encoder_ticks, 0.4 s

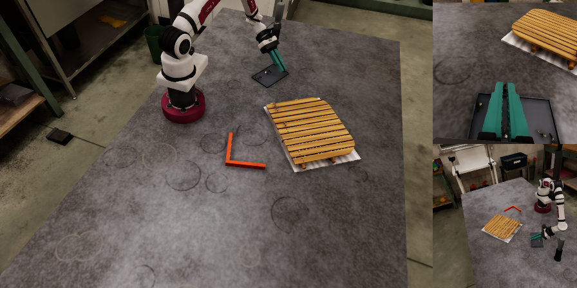R joints -73 62 85 -83 80 -62, 309 337 48, 71 -41 -57, -46 -89 6, 6. Camera 403 -648 745, -23 56 -79, 93 38 0
1221,2752,3015,1101,2956,1342,6

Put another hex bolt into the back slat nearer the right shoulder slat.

1365,2680,3023,1244,2984,1118,3
